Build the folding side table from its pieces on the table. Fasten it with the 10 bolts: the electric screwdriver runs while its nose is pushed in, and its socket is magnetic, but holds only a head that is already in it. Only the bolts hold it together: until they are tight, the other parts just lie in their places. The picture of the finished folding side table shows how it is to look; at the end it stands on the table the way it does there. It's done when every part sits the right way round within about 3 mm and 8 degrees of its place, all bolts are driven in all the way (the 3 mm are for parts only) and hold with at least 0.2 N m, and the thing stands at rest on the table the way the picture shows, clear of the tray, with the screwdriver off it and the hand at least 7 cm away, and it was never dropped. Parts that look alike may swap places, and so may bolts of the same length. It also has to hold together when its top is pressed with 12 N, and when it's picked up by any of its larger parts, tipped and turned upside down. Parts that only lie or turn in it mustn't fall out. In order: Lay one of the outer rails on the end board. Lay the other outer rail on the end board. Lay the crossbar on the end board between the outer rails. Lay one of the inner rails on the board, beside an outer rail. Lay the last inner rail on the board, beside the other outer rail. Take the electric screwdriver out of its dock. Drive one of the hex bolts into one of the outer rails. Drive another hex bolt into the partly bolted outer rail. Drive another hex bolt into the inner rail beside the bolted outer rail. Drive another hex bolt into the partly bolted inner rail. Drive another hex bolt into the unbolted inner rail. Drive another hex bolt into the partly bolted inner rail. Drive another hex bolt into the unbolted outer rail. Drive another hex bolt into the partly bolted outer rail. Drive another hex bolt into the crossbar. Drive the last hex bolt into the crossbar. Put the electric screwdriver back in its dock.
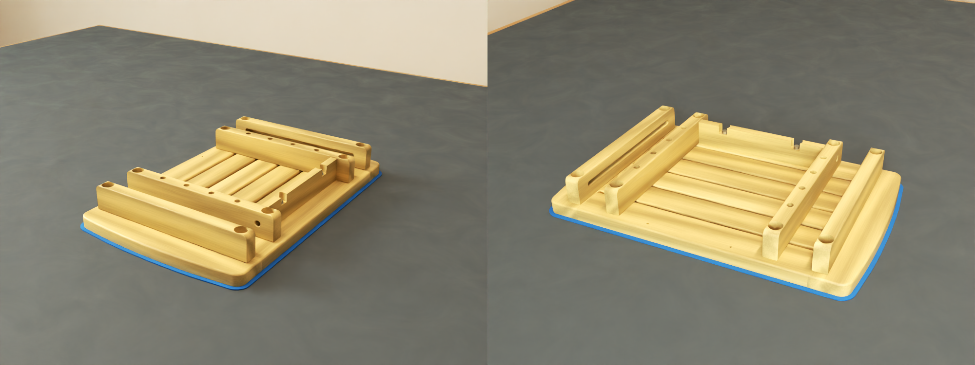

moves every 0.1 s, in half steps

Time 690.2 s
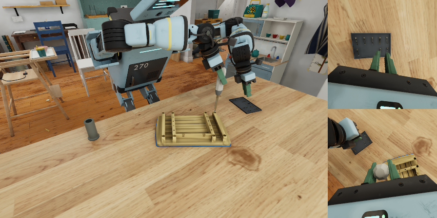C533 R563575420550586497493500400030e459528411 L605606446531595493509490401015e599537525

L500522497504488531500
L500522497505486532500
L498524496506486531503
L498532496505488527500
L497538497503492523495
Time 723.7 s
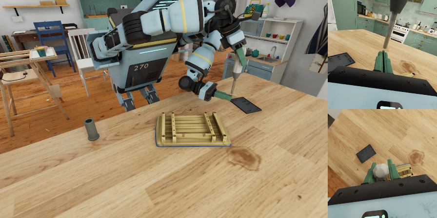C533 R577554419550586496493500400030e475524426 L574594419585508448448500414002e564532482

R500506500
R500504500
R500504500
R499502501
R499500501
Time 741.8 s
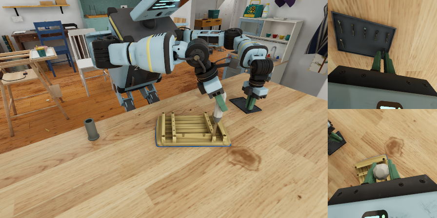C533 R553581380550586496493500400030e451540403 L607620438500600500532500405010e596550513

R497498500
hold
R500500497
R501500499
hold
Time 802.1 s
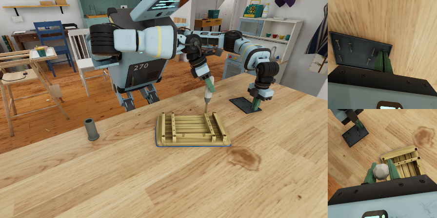C533 R552584421550586496493499400030e450530405 L616624442500600500532500405002e597554515

L500496500
L501484499
L501466499500500497500
L500454500500504492500
L500454500497508483500
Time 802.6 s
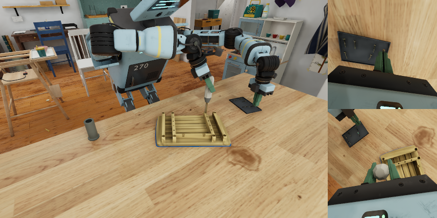C533 R552584421550586496493499400030e450530405 L617616442505600499530498405002e597550516

L500466500497512475500
L500474503498514470500
L499476501498514468500e502466516
L497476503496514469500
L497476503496514469500
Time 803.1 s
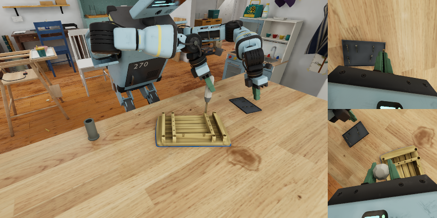C533 R552584421550586496493499400030e450528405 L616609442533594494515488402002e598541521

R503510500 L497482503498514468500
R501502501 L496476496498516468500
R500494500 L490478493496516469500
R500484500 L483478492496514469500
R506462500 L480480489496514469500
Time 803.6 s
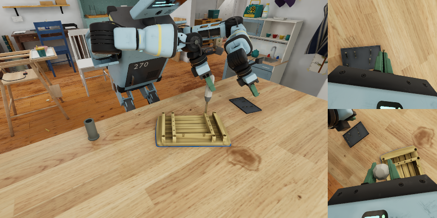C533 R552582421550587496493500400030e450528405 L613603441558580484496483402002e598537522

R517434500 L476482488498514468500e487482482
R527420498e519474524 L470482485496514466500
R532414498 L464484483495514468500
R538404495 L460482476496514469500
R540410496 L455488474498514468500
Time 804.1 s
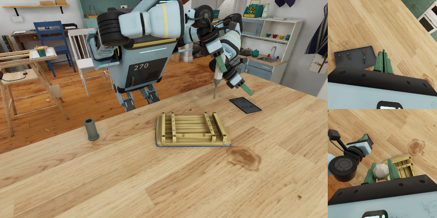C533 R561559420550587497493500400030e456522412 L604598436577557472477484404002e593533515

R540408496e542470546 L450490472498514468500
R540408496 L445492467496516469500
R548432496 L441492466496516469500
R559468496 L440492465495514468500
R554510496500502497500 L440492462496514466500
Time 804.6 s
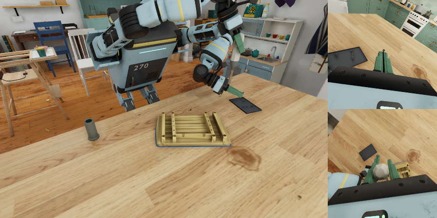C533 R574543419550587497494500400030e472518427 L588595427586531459460490409002e583534499

R534538496 L440492462498514468500
R515546495 L441494466498514470500
R503538497 L450498472497512475500
R499526499 L463498478497508480500
R499518501e496500496 L476498485498506487500
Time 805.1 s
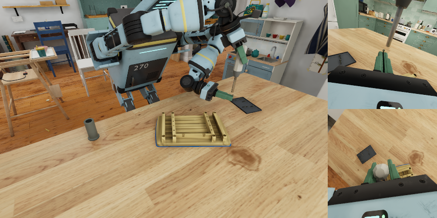C533 R577553418551586497493500400030e475524426 L575594419586509449449499414002e571537485

R500508500 L486498492500504494500
R500500500
hold
L500500500500500500500
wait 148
R499498499
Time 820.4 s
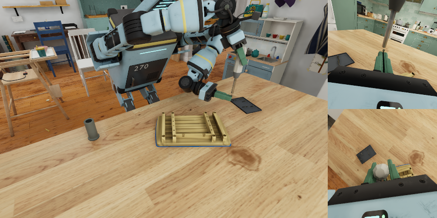C533 R577554418551586496493500400030e475524426 L574594418585507448448500415002e569538484

R497500497
R499504499
R497506500
R499506501
R499504501
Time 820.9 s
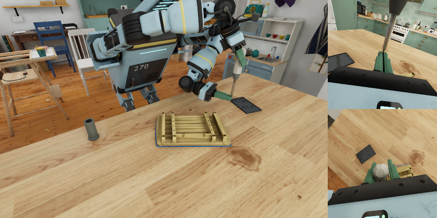C533 R577555418551586496493500400030e474524425 L574594418585507448448500415002e569538484

R500502500
R499500499
hold
hold
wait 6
R500506500
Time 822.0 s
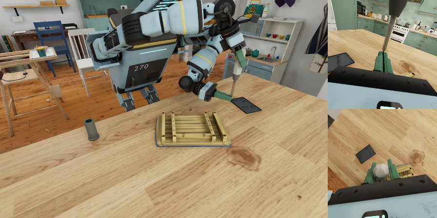C533 R577556418551586496493500400030e474524425 L574594418585507448448500415002e569538484

R500514500
R500518500 L500498500
R500518500
R500516503
hold
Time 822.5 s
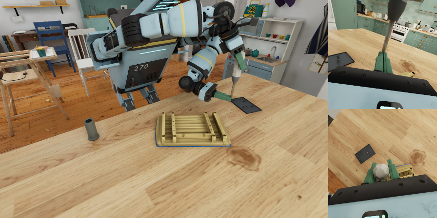C533 R577558418551586496493500400030e473525423 L574595418585509448448500415001e570538484

R500502500
R499492501
R499492501
hold
hold
hold
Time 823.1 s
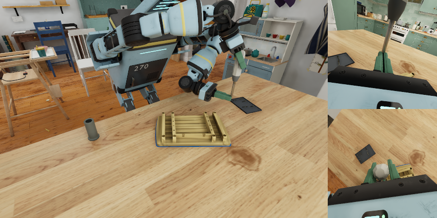C533 R577557418551586496493500400030e473525424 L574594418585507448448500415002e569538484

hold
hold
hold
hold
hold
hold
R499498501501500501500
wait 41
L500500500500500500514
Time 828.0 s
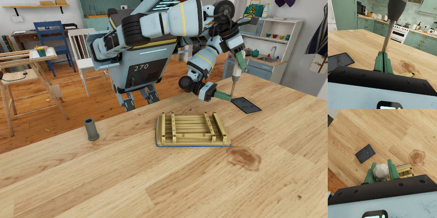C533 R577557418551586496493500400030e474525424 L574594418585507448448500415002e569538484

R499496499 L500500500500500500508
R499496499
hold
R500498500
L492500506
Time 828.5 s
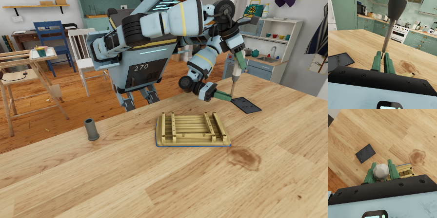C533 R577557418551586497493501400030e474525424 L574594418585507448448500415010e569538484

L482500513e490492493
L474500522502498504500e483484492
L472500529502496510500e483478495
L492508531503492520500
L523510528502488527500
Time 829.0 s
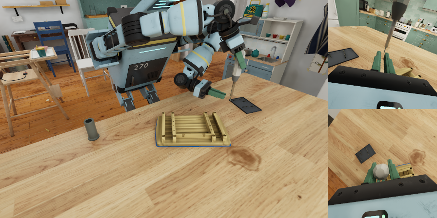C533 R577557418551586497493501400030e474524424 L569594424586515451451497413010e568534484

R490500496 L539518523504486531500
R480502489 L540516519505486532500
R461504477 L539514517505486532500
R444508469 L539514517505486532504
R430510458 L539516517505486532500
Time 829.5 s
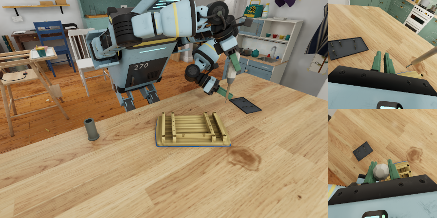C533 R569558413551586496493500400030e465524416 L579599430583543464466488407013e580533495

R420512451e421500450 L539516520505486532500
R415512450 L539516520505486532497e535500547
R417510451 L539514520505488532500
R417510451 L537512519504488531500
R415516450e417508468 L534514519505486532500
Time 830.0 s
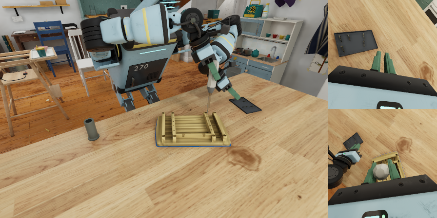C533 R546562400551586496493500400030e442526404 L590603435569568476482484403011e590534508

R417516448 L534514516505486532500
R418512450 L536514517505486532500
R417514451 L534516519505486532500
R415512450e422516489 L534514519504486531505
R420518451 L534512519504486531500
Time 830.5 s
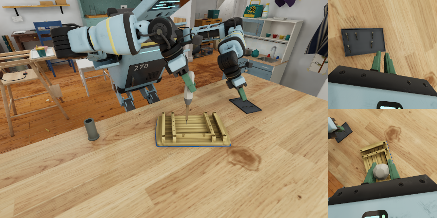C533 R523567385551586496493500400030e420530398 L600607440547587488500486401012e596538518

R432522458 L535512522505486532500
R461526474 L534510519505488532497
R487528490 L533510518505488532500
R497524500 L533510518505486532500
R499514501e499498499 L532512516504486531500
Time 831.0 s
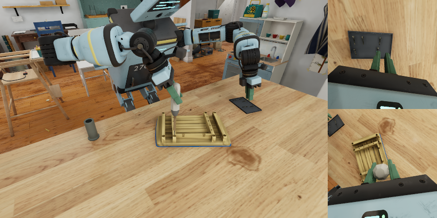C533 R514574379551586497493500400030e411536397 L609610445519598497517493402013e599543523

R500506500 L530520515504486528500
L524528512503488525500
L513538510503494517500
L506532503
L501526501
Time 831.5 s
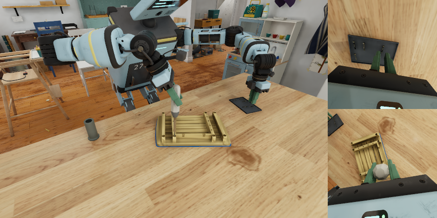C533 R514575379551586497493500400030e411535397 L614618448500600500525500403013e600549522

L501516499500500500500
L501510499
hold
hold
hold
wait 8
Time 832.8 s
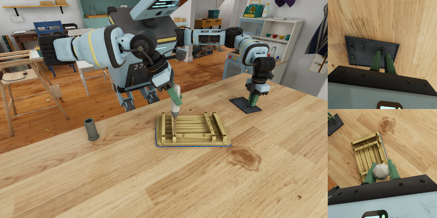C533 R514575379551586497493500400030e411535397 L614620448500600500525500403013e600550522

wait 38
R500502500
R500504500
R499506501
R499506501
R500506500
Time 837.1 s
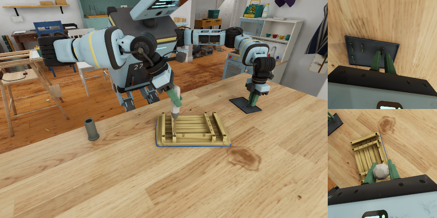C533 R514576379551586497493500400030e411536397 L614620448500600500525500403013e600550522

R500504500
R499504501
R499506501
R499506499
R499506499
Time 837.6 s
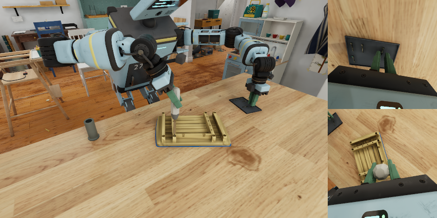C533 R514577379551586496493500400030e410537396 L614620448500600500525500403013e600550522

R500508500 L500500500
R500510500
R500510500
R499510499
R500510500
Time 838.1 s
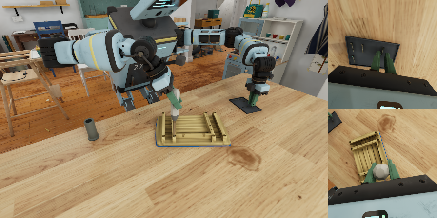C533 R513579379550586496493500400030e410537396 L614620448500600500525500403013e600550522

R500502500
R500502500
R500504500
R500504500
R500504500
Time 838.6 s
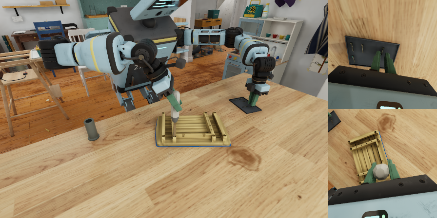C533 R514581379551586497493500400030e410538396 L614620448500600500525500403013e600550522

R501504499
R501502501
R500498503
R499496504
hold
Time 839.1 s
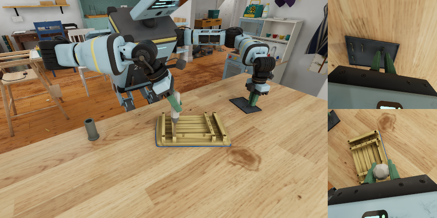C533 R514581380550586496493500400030e410538396 L614620448500600500525500403013e600550522

R497498500
R497500497
R500500497
hold
R501498501
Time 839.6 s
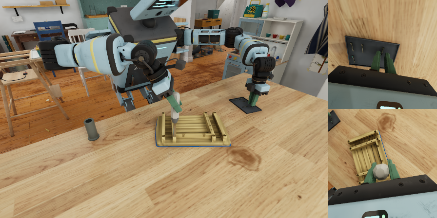C533 R514582379551586497493500400030e410539396 L614620448500600500525500403013e600550522

R500498503
hold
R499498501
R497500500
R499500499
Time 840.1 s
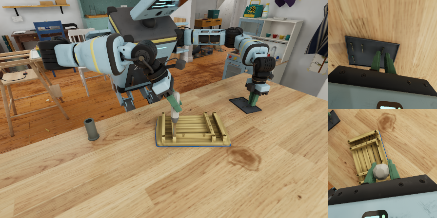C533 R513582379551586496493500400030e410539396 L614620448500600500525500403013e600550522

hold
hold
hold
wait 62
R501500501 L499502501
R501502501 L499506501
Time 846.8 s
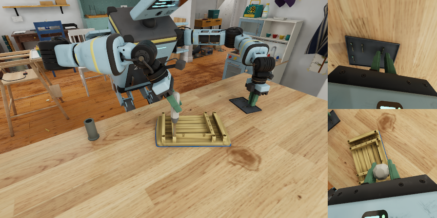C533 R514582379551586496493500400030e410539396 L614621448500600500525500403013e600550522

L501510501500502500500
R500506500 L500512500
R500508500 L499510499
R500512500 L500512500
R500512500 L501512499
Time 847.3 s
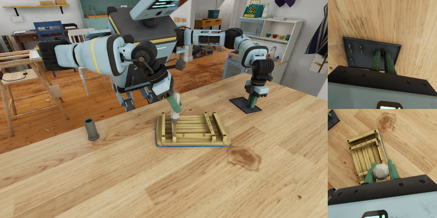C533 R514582379551586496493500400030e410539396 L614624448500600500524500403013e600551522

L501508499
R501510499 L501504499
hold
hold
hold
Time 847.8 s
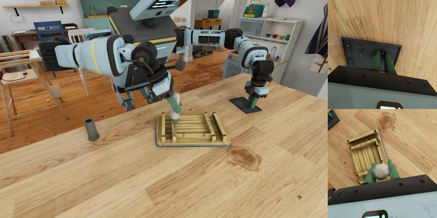C533 R514583379551586496493500400030e410539396 L614624448500600500524500403013e600552522

L500502500
R500510500
hold
hold
R501510499
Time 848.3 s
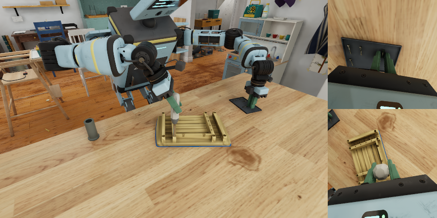C533 R513583379551586496493500400030e410539396 L614624448500600500524500403013e600552522

hold
R501510499
hold
hold
hold
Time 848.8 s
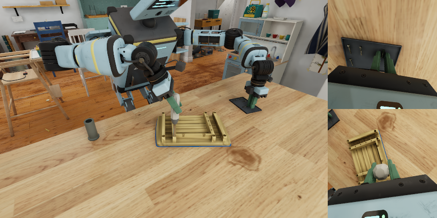C533 R514583379551586496493500400030e410539396 L614624448500600500524500403013e600552522

R500510500
hold
hold
R501510499
hold
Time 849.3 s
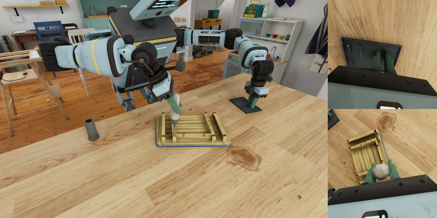C533 R514583379551586496493500400030e410539396 L614624448500600500524500403013e600552522

R500510500
hold
R500510500
hold
R500512500
